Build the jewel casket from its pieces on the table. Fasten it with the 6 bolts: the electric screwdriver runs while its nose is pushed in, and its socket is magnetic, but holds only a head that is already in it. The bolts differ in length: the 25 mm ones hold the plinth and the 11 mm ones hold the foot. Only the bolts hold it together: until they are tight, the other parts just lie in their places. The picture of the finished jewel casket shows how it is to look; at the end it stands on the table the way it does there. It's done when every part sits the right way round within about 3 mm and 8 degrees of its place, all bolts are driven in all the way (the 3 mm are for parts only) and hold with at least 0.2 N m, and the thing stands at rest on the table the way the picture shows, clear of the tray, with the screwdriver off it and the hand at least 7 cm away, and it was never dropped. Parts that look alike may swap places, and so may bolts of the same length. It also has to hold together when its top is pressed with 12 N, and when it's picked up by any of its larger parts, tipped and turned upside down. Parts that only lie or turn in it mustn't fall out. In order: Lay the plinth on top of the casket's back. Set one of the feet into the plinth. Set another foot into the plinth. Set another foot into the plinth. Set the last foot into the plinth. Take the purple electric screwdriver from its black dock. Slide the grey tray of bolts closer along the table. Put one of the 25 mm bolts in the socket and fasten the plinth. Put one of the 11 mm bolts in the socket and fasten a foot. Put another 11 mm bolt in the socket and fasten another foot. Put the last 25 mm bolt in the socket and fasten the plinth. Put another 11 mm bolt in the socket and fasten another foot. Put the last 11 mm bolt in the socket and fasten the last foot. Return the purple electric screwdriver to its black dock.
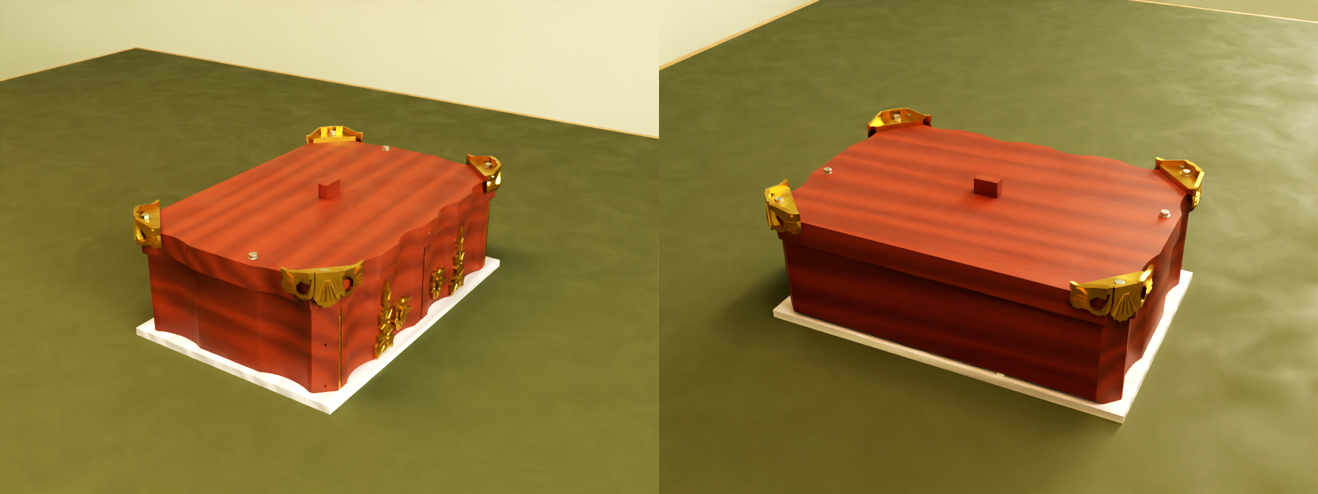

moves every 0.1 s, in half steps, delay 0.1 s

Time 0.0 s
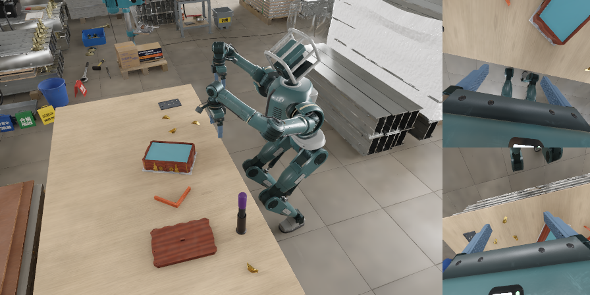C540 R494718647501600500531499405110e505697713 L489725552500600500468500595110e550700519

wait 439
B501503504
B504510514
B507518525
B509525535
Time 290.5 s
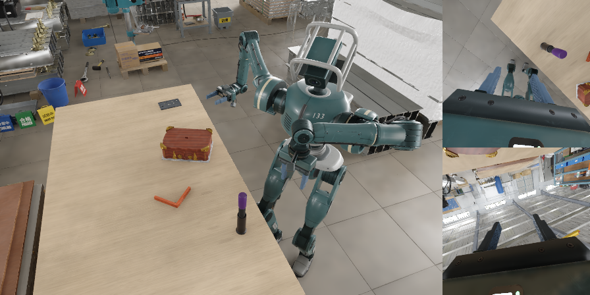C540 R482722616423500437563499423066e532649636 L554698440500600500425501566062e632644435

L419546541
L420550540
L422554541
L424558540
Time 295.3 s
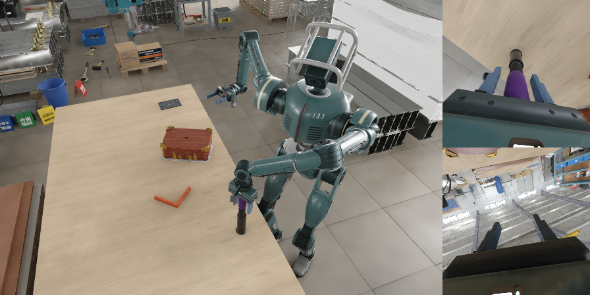C540 R482722616423500437563499423066e532649636 L516757460500600500425500566062e583671444

L500500500
hold
hold
hold
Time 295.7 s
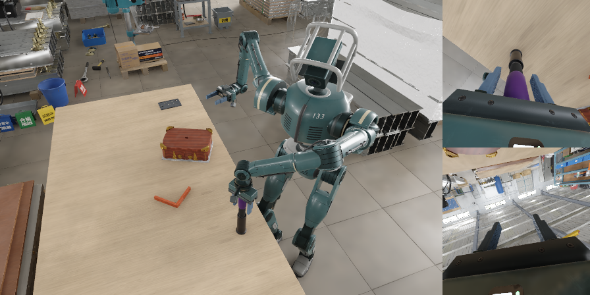C540 R482722616423500437563499423066e532649636 L516757460500600500425500566062e583671444

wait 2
L500500500500500500460
L500500500500500500460
L500500500500500500460
L500500500500500500460
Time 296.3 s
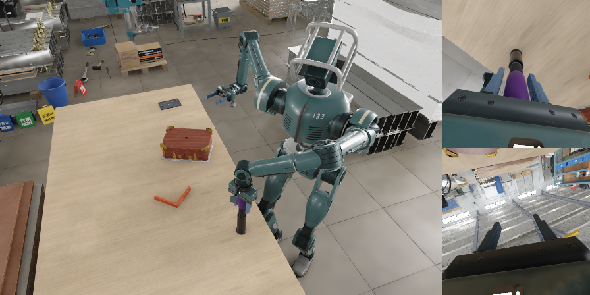C540 R482722616423500437563499423066e532649636 L516757460500600500425500566044e583671444

L500500500500500500460
hold
hold
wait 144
L500490500
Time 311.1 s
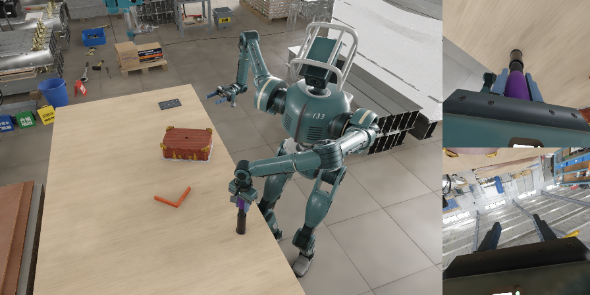C540 R482722616423500437563499423066e532649636 L516757460500600500425500566035e583671444

L499470502
L500442500
L500416500
L500404500
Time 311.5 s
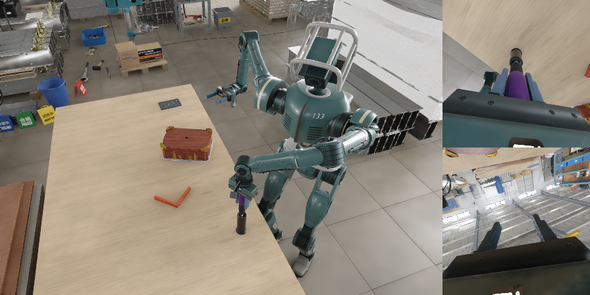C540 R482722616423500437563499423066e532649636 L516749460500600500425500566035e584668444

L497402501
L498406499e514456512
L500418500
L502432501
